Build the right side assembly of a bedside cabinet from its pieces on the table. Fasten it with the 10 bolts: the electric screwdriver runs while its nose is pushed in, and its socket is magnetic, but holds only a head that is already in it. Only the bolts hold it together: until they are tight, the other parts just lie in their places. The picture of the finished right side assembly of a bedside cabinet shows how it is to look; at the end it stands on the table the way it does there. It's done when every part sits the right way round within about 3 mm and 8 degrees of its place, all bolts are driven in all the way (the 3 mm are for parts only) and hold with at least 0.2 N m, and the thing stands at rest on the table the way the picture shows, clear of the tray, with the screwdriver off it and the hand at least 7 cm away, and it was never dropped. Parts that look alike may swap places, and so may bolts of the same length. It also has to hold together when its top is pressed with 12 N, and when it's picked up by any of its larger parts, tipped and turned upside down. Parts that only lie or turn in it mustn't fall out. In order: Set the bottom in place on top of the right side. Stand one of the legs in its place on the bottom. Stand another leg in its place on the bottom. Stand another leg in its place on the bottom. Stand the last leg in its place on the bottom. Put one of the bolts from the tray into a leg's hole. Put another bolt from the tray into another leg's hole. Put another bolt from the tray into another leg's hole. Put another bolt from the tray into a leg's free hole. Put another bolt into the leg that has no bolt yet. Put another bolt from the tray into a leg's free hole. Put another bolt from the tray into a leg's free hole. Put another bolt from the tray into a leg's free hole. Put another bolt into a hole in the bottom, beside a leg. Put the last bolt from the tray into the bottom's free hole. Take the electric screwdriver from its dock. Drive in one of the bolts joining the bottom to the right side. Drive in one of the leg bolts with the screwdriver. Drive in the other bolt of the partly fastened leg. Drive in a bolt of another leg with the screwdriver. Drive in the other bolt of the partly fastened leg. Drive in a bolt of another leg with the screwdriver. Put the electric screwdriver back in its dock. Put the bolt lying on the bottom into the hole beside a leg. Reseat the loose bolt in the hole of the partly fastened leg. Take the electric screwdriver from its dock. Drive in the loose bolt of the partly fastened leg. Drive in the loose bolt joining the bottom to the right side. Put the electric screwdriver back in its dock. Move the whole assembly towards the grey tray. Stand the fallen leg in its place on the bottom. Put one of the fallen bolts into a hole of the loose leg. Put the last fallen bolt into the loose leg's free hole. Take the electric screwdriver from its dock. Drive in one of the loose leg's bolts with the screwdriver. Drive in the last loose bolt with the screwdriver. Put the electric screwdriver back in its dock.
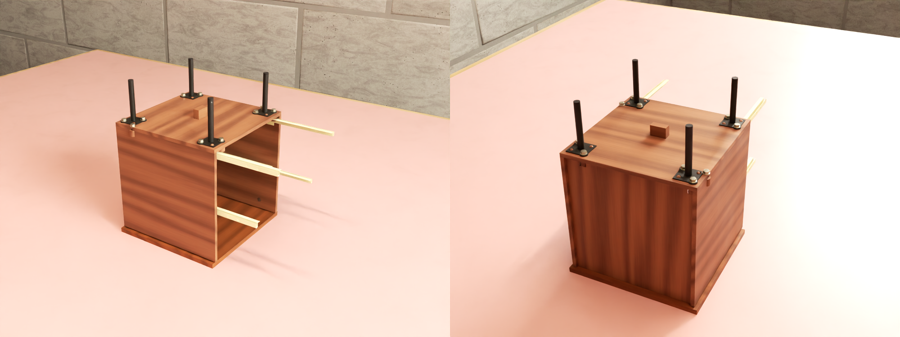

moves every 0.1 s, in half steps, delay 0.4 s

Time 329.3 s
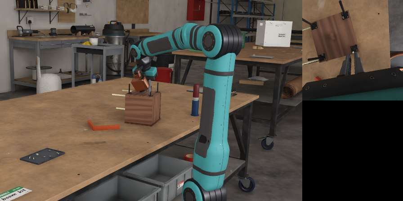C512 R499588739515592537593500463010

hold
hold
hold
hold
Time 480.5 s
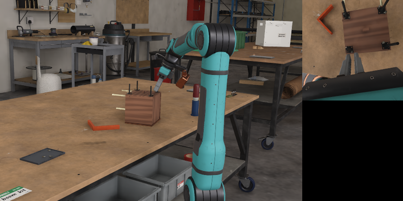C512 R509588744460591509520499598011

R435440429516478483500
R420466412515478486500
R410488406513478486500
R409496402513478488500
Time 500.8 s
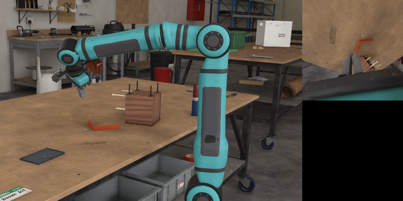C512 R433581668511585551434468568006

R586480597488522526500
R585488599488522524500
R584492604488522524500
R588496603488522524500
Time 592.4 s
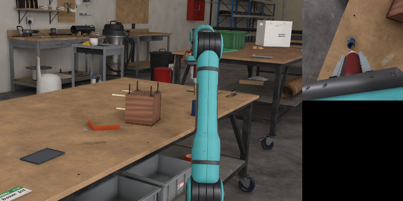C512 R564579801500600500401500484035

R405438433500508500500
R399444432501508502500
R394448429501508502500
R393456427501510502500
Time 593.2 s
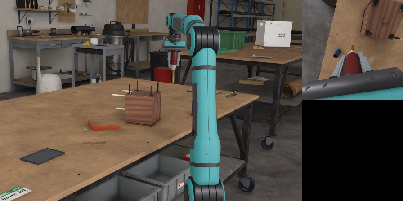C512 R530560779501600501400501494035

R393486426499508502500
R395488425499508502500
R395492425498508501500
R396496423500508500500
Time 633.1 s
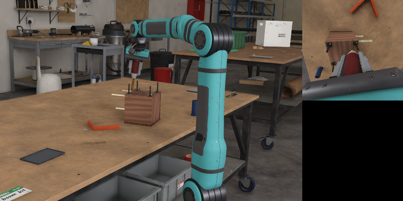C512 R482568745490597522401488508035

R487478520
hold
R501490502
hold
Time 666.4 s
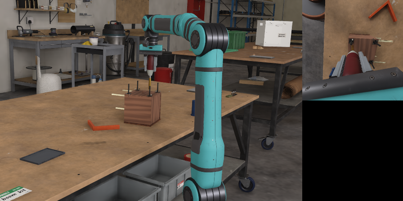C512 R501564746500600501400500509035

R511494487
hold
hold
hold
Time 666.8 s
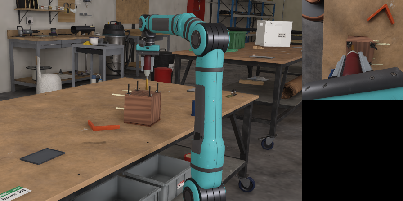C512 R498564742500600501400500509035

hold
hold
hold
hold
hold
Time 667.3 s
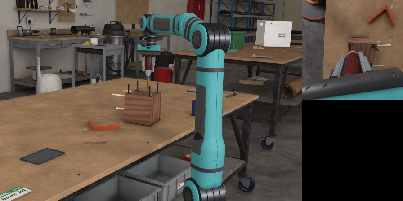C512 R499564741500600500400500509035

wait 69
R501500496502500499500
R500510494
R504520491505500503500
R509524487510500508500
R516520481516500514500
R517508477522500519500
R520502474527500522500
R522502473530500525500
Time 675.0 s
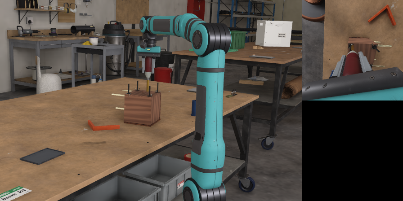C512 R499566740500600502400499509035

R524504473530500527500
R524506473530500527500
R519508478527500522500
R511506487
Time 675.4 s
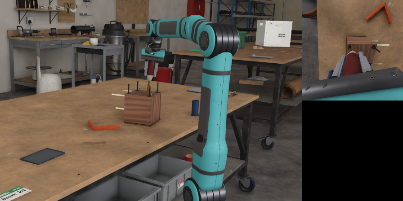C512 R502569737489598514401488508035

R504504493508500506500
R499502498
R501504498500496500500
R502502499503490497500
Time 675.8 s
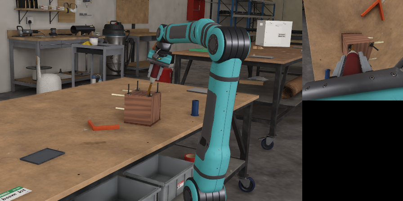C512 R506571733475592531404472504035

R502502499506480492500
R502502499509470489500
R500502500511462487500
R498502501508458485500
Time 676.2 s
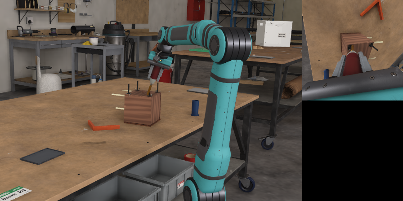C512 R506572733474591532404471503035

R496500501506458484500
R496500501504462484500
R495498504499478490500
R495498504491504496500
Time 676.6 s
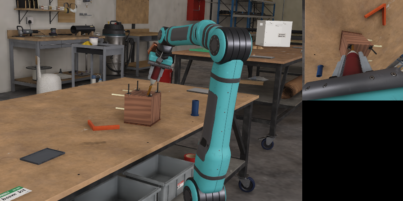C512 R506572733474591533404478484035

R495500504485528504500
R496500501484540509500
R498502501487542512500
R498500499489544513500
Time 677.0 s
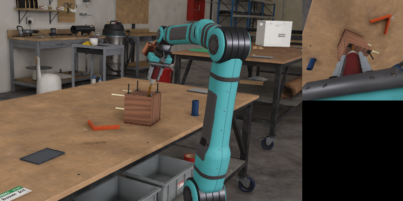C512 R505572734476592530407487466035

R499502498489544513500
R499502498489544513500
R499502498489544513500
R499502498487544514500
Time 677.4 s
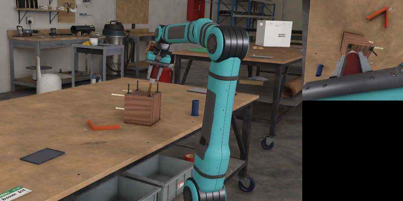C512 R505572734478594528403481489035

R499502498489544511500
R499500498489544511500
R499500498489544511500
R499500498487544512500
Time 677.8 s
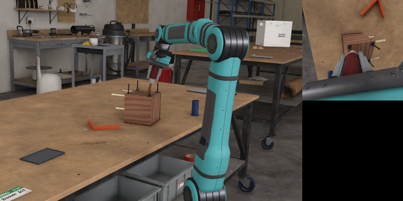C512 R505572734478593528405473516035

R499500498489532507500
R498498499491510498500
R496496501493488489500
R495494504491474484500
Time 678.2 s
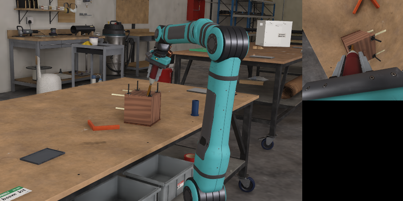C512 R505572734478594528415468541035

R494492508491470482500
R492492510488468480500
R491492511488466480500
R489492511487466481500
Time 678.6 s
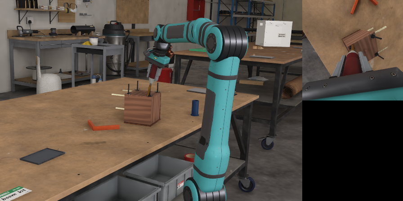C512 R504572735480595525417471547035

R487492512487466481500
R487492512485468481500
R487492512485472483500
R488494509486478487500
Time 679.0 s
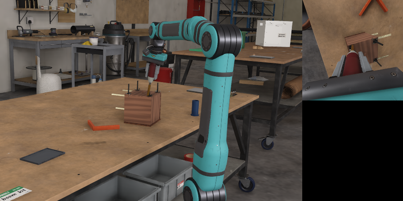C512 R503571737488598515406484531035

R491496506489484491500
hold
R498496501
hold
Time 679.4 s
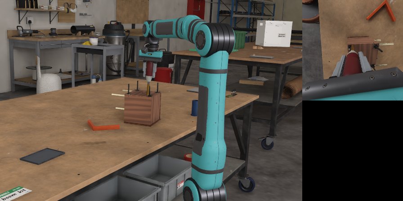C512 R500570739497600505401496514035

hold
hold
hold
hold
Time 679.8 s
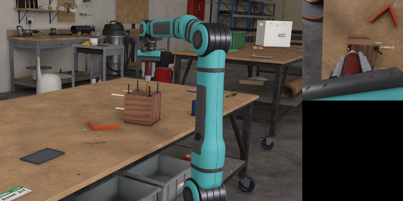C512 R499570740500600501400500509035

hold
hold
hold
hold
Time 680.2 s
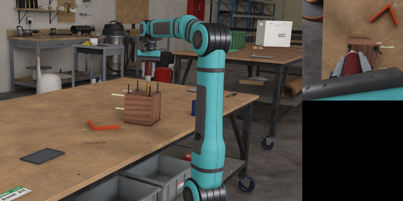C512 R499570741500600501400500509035

hold
hold
hold
hold
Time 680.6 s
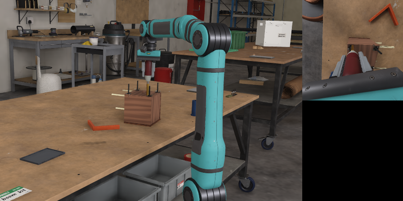C512 R499570741500600501400500509035

R501498498
R501502498
R501504498
R501506498
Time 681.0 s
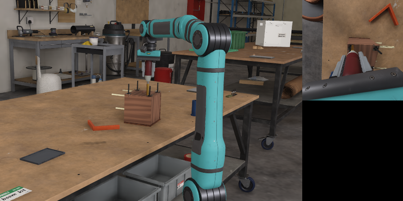C512 R499570741500600501400500509035

R499506498
hold
R499504498
R501504498
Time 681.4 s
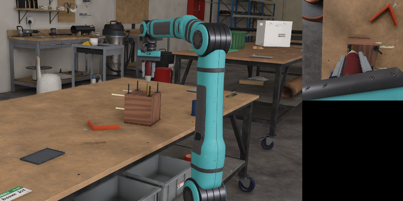C512 R499571741500600501400500509035

R501506498
hold
R499506496
hold
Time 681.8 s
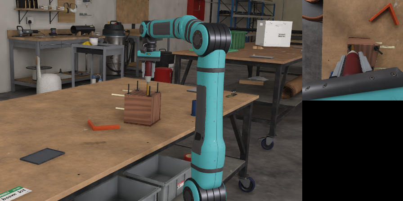C512 R499571741500600501400500509035

R499506496
hold
R501506498
hold
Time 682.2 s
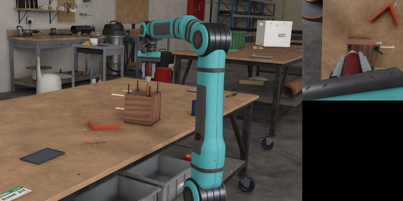C512 R500572741500600501400500509035

hold
hold
hold
hold
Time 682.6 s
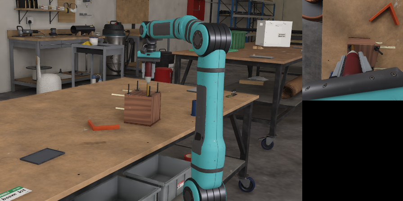C512 R499572741500600502400500509035

hold
R499506496
R499508496
R499512498
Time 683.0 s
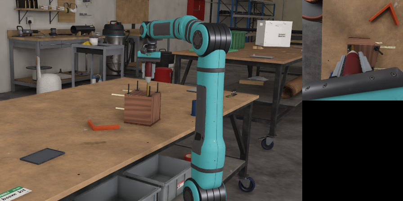C512 R500572741500600502400500509035

R500512500
R498514501
R498516501
hold
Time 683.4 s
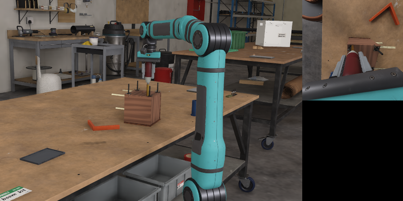C512 R499572741500600502400500509035

R500518500
R500520500
hold
hold
